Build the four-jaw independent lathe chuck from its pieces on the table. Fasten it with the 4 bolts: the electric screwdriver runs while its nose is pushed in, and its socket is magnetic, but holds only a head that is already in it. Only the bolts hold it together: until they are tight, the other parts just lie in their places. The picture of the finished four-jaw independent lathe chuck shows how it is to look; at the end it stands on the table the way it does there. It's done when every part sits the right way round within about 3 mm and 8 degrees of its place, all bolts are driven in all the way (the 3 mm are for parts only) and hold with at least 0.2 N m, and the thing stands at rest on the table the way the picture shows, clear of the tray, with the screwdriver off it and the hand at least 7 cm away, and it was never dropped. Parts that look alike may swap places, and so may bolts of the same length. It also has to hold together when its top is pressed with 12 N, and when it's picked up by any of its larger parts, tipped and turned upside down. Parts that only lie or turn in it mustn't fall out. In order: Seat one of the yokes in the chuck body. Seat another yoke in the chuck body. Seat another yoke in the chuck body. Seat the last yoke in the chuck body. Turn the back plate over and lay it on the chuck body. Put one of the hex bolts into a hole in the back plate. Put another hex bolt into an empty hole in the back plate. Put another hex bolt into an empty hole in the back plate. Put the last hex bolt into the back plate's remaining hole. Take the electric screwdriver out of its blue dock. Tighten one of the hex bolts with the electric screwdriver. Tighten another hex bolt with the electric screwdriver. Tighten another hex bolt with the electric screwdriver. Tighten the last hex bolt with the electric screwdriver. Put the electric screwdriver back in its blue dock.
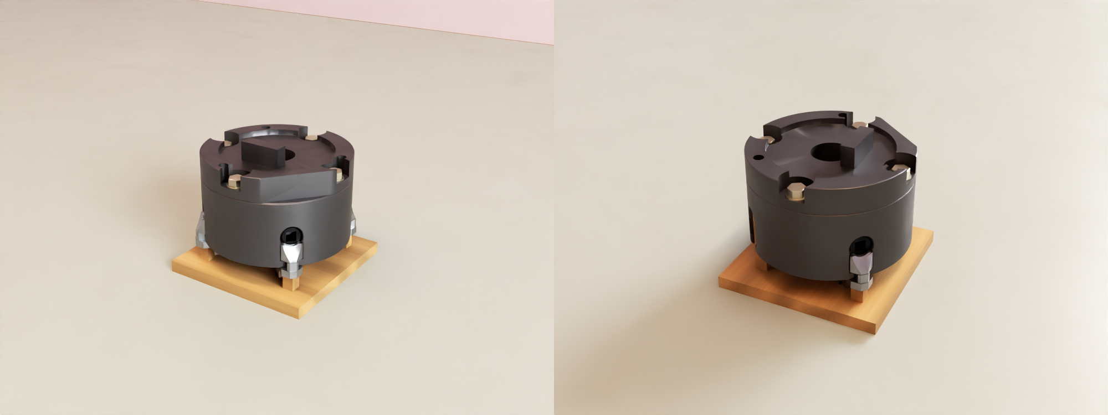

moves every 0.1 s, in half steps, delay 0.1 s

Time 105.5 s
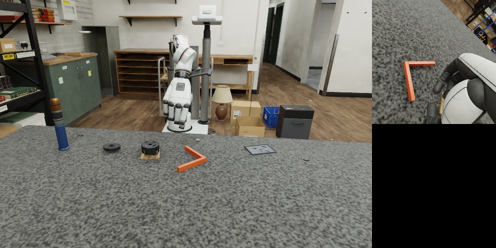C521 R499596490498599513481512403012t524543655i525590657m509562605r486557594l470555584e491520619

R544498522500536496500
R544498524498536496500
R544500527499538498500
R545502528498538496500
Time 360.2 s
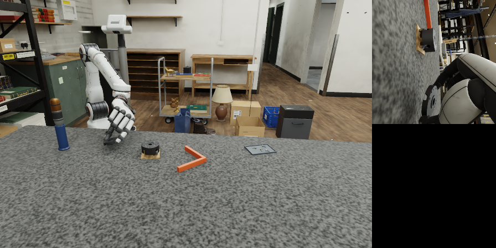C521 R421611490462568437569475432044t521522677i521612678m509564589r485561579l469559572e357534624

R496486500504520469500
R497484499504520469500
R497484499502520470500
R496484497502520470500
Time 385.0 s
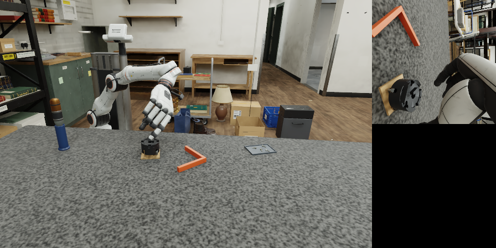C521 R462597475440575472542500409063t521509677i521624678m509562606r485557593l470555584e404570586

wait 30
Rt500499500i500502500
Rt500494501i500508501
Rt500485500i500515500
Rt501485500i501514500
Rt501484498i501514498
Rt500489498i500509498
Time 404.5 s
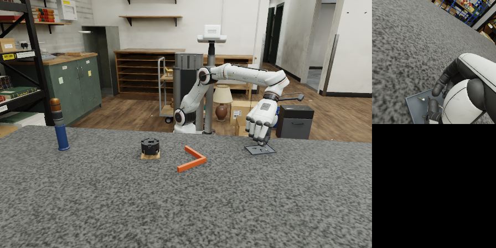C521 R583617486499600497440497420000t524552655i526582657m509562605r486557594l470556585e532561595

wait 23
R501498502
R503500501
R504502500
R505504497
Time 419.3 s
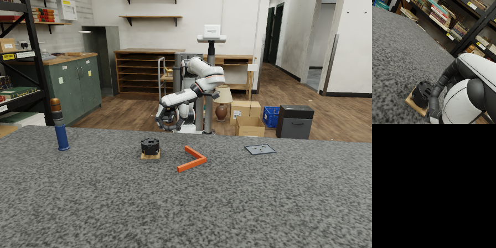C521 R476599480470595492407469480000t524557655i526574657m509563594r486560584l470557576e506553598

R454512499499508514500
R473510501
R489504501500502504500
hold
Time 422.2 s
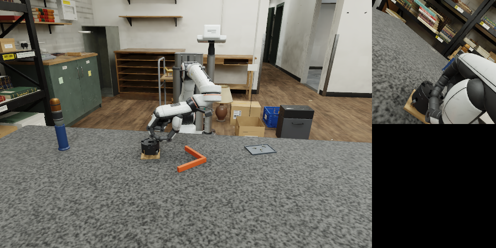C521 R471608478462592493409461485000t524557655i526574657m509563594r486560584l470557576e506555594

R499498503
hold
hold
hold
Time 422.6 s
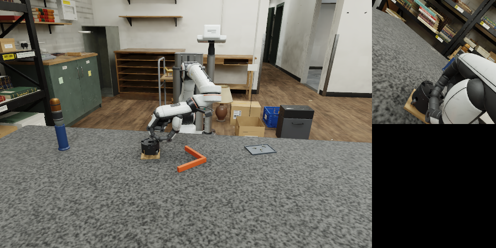C521 R471608478462592493409461485000t524557655i526574657m509563594r486560584l470557576e506555594

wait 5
Rt500502499i500498499
Rt500501500i500499500
Rt500499500i500501500
Rt500498500i500502500
Rt500497500i500503500
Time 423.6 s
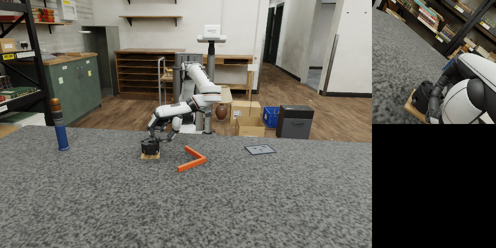C521 R471608478462592493409461485000t524556655i527575657m509563594r486560584l470557576e506555594

Rt500497500i499503500
Rt500497500
Ri500501500
Rt500496500i500503500m500500501
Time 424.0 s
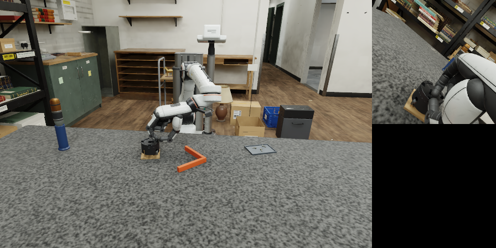C521 R471608478462592493409461485000t524553654i526578657m509563594r486560584l470557576e506555594

Rt500498500i499504500m500500503r500499503l500498503
Rt500499500i499503500m499502505r500501505l500497504
Rt500501500m499502505l501497504
Rm500500503r500500503l500500502
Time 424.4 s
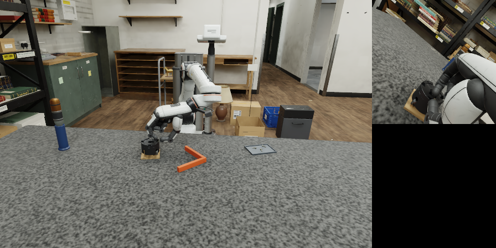C521 R471608478462592493409461485001t524551654i525582657m509564599r486560588l470554580e506555594

Rm500500503r500500503l500500502
Rm500500503r500499502l500500502
R497496504m500500503r500499502l500500503
R497492504
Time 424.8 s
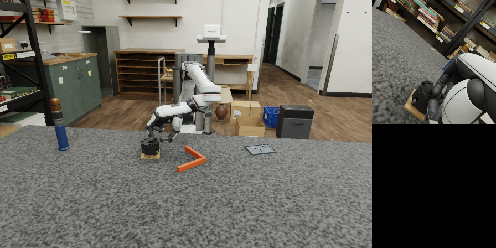C521 R470608479462592493409461485000t524552654i525582657m509563602r486559591l470554583e506555594

R500488504m500499502r500499502
R499484507m500499502l500501501
R499482514r500499501
R499480519m500500502r500499501
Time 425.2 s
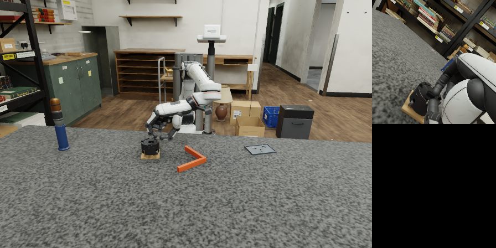C521 R470606479462592493409461485000t524552654i525582657m509562604r486558593l470555584e506555595

R499482519
R495484516
R496490514
R497494511
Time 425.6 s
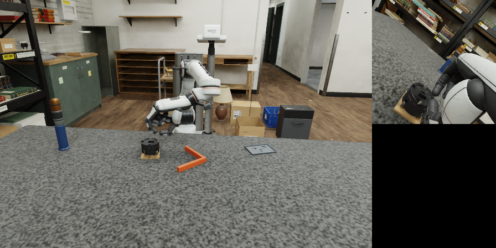C521 R470602483462592493409461485000t524552654i525582657m509562605r486557594l469556584e506553599

hold
hold
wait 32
Rt500499500i500501499
R508494502498500496500
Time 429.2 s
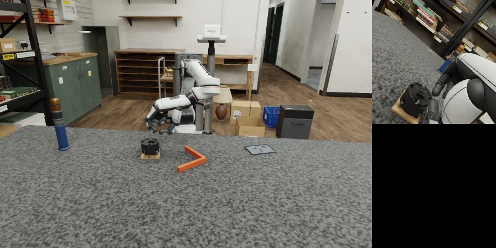C521 R470602484462592493409461485000t524552654i525582657m509562605r486557594l469556584e505553599

R519490501499498494500t500498500
R538486503500496491500t500497500i500502500
R558484503500496487500t500498500
R575486505499496485500t500497500i499503500
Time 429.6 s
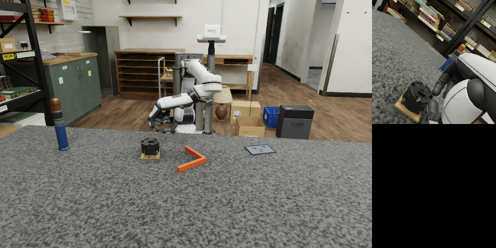C521 R476601484467594492407466484003t524549655i526584656m509562606r486557594l469556584e507552600

R584494505501494481500
R591500506503492480500
R597502503503492480500
R597506503504492482500
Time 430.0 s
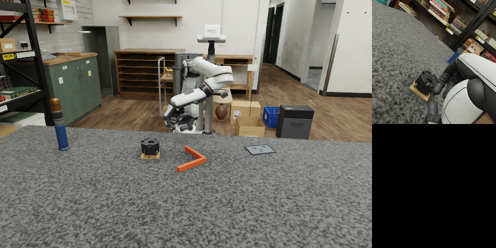C521 R496600485479598492405478479006t524547654i525586656m509562606r486557594l469556584e510553600

R598506502505492484500
R598510502504492486500
R599514504505490488500
R599518504506490490500
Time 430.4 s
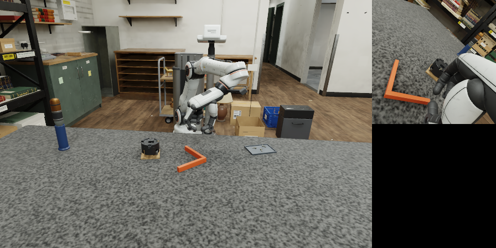C521 R518602485490599494404489473006t524547654i525586656m509562606r486557594l469556584e516555596

R598518505504490491500
R598520505502490492500
R599520506503490494500
R599520506502488495500
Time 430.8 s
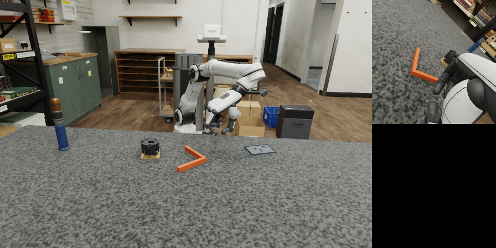C521 R537606486494600497406493467006t524547654i525586656m509562606r486557594l469556584e521558593

R597522507502488495500
R595522508501488497500
R597524507501488497500
R588522508501490497500
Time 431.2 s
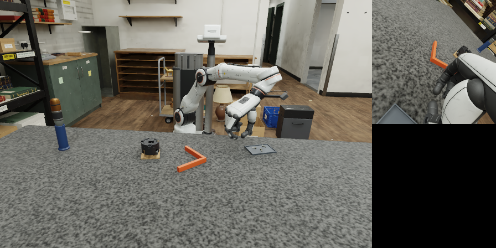C521 R562612488496600498409496458006t524547654i525586656m509562606r486557594l469556584e533565589

R577518509499490498500
R555514505
R535508502498496496500
R517504498
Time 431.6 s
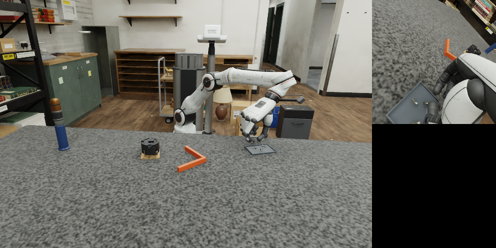C521 R576616490496600498412496453006t524547654i525586656m509562606r486557594l469556584e539569588

R504498500499498498500
R498498501
hold
hold
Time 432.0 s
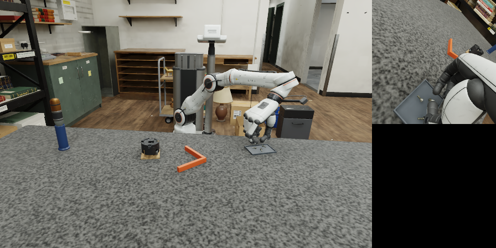C521 R579616489497600498412496452006t524547654i525586656m509562606r486557594l469556584e540570587

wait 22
R500498500
R501500497500504500500
R502504495500506500500
R502506495500508500500t500501500i500499500
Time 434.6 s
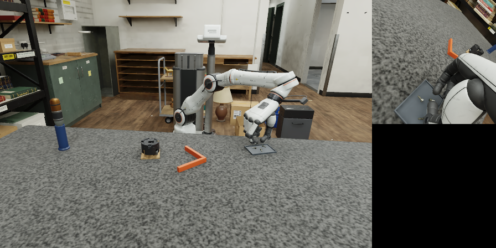C521 R579617489497600498411496454006t524547654i525586656m509562606r486557594l469556584e541572586

R503504494500510500500
R505506493500510500500
R503506494500508500500
R503504496500508500500
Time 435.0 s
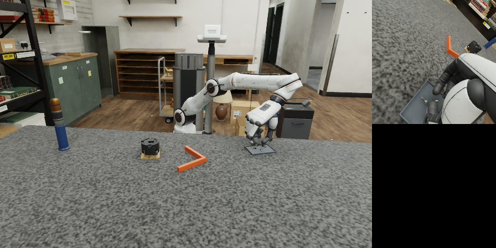C521 R580618487497600498408496460005t524548655i525586656m509562606r486557594l469556584e544577582

R502504495500510500500
R502508495500510500500
R500508496500508500500
R501506497500508500500
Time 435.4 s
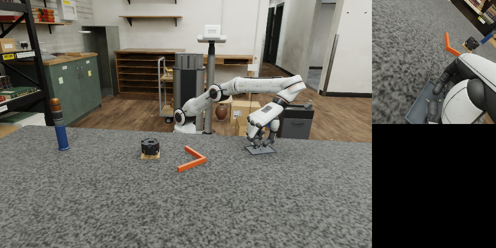C521 R581620486497600498406496467005t524548655i525586656m509562606r486557594l469556584e547584578

R501508497500508500500
R501510497
R497508499500502500500
R496508502
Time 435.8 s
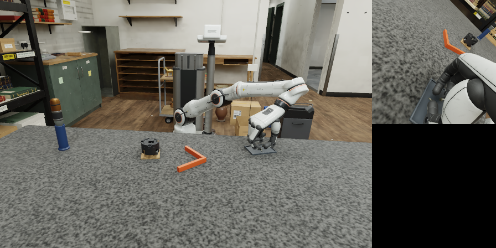C521 R581622485497600498404496471005t524548655i525586656m509562606r486557594l469556584e549589575

R496506502
R498504501
R498502501
R499504503
